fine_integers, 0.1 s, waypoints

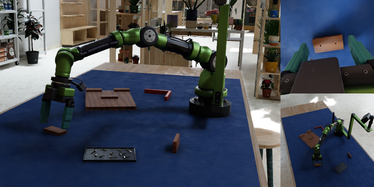R 500 411 35, 9 23 -97, 92 -39 -1, 94. Camera -34 1545 434, 20 -95 -23, -98 -21 2
49956,41103,3521,-24886,-16412,-3140,9383

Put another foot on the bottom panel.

50092,41294,1978,-24896,-16389,-3221,5383
